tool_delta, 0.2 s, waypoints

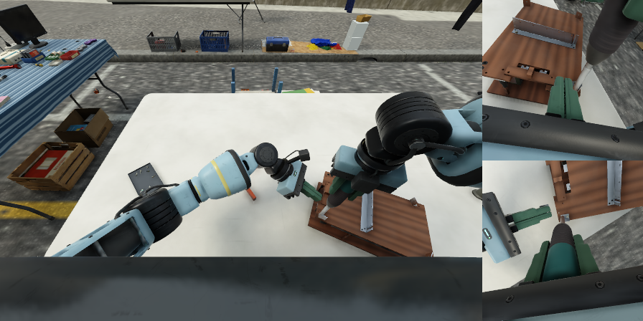R 244 372 198, 1 100 0, 91 -1 -41, 32. L 228 478 240, 80 47 -37, -41 -1 -91, 0. Base. Camera 608, 0 78 62, 100 0 0

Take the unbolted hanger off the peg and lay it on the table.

R500500498500500500468 L479510465500501500499 B500500500
